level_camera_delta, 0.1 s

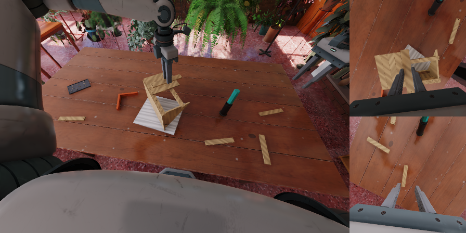R 608 387 441, 0 100 0, -20 0 98, 50. L -36 387 462, 0 100 0, 45 0 -89, 26. Base. Camera 625, 0 85 53, 100 0 0

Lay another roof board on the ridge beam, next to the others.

R500501501500500500500 L500501501500500500474 B481492500
